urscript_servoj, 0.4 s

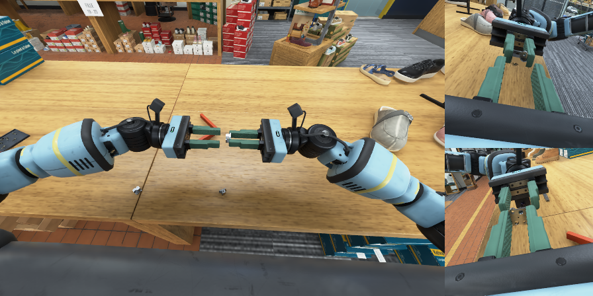R joints 79 43 -60 110 -40 35 -77, 469 -13 934, 0 100 1, 100 0 0, 19. L joints 95 50 -80 110 -12 31 -99, 469 34 935, 0 -100 -1, -100 0 0, 33. Torso joints 341. Base. Camera 210 4 1233, 60 3 -80, 5 -100 0
servoj([1.3721, 0.7520, -1.0403, 1.9131, -0.6956, 0.6089, -1.3382]) # right
rq_move(210) # right
servoj([1.6561, 0.8794, -1.4005, 1.9197, -0.2136, 0.5494, -1.7241]) # left
rq_move(178) # left
set_torso([0.341])
set_base([0.000, 0.000, 0.0000])

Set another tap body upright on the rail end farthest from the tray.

servoj([1.3714, 0.7519, -1.0396, 1.9128, -0.6950, 0.6094, -1.3390]) # right
rq_move(255) # right
servoj([1.6590, 0.8581, -1.4048, 1.9207, -0.2215, 0.5272, -1.7173]) # left
